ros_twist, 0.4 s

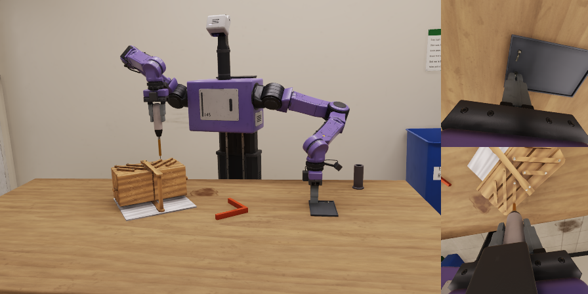R 426 -150 1086, 1 0 -100, 26 -97 0, 36. L 362 490 775, 1 -1 -100, 97 24 0, 2. Base. Camera 1859 765 1324, -89 -39 -21, -40 92 -4

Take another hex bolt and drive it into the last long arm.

right_twist: {linear: {x: 0.000, y: 0.000, z: 0.000}, angular: {x: 0.00, y: 0.00, z: 0.00}}
right_gripper: {position: 0.001}
left_twist: {linear: {x: 0.000, y: 0.000, z: 0.000}, angular: {x: 0.00, y: 0.00, z: 0.00}}
left_gripper: {position: 0.000}
cmd_vel: {linear: {x: 0.000, y: 0.000}, angular: {z: 0.000}}
